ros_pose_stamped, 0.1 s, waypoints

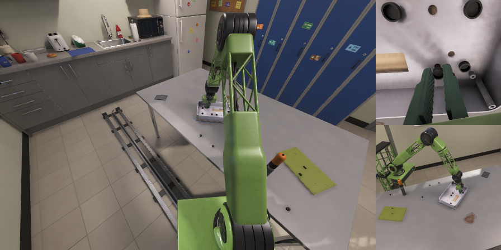R 919 -47 21, 20 0 -98, -2 100 0, 15. Base. Head -4 46. Camera 20 189 745, 69 -5 -72, -7 -100 0
pose: {position: {x: 0.9188, y: -0.0466, z: 0.0211}, orientation: {x: -0.009, y: 0.995, z: 0.000, w: 0.098}}
gripper: {position: 0.0153}
base: {forward: 0.0000, left: 0.0000, turn_left: 0.000}
head: {pan: -0.069, tilt: 0.803}

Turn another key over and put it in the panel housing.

pose: {position: {x: 0.9177, y: -0.0465, z: 0.0191}, orientation: {x: -0.009, y: 0.995, z: 0.000, w: 0.098}}
gripper: {position: 0.0077}
base: {forward: 0.0003, left: 0.0002, turn_left: 0.000}
